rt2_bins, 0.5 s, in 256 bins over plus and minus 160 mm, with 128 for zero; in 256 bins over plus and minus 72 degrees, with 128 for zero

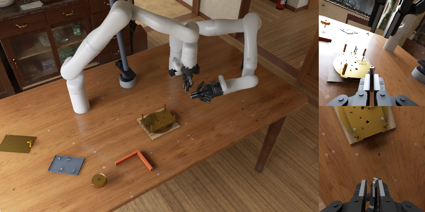R 424 132 217, 0 0 -100, -94 34 0, 16. L 429 189 132, -34 -93 -14, -89 27 37, 5. Camera 1343 -610 1194, -61 39 -69, 53 85 0

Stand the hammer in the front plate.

0 128 128 128 128 128 128 207 130 102 131 104 98 129 255
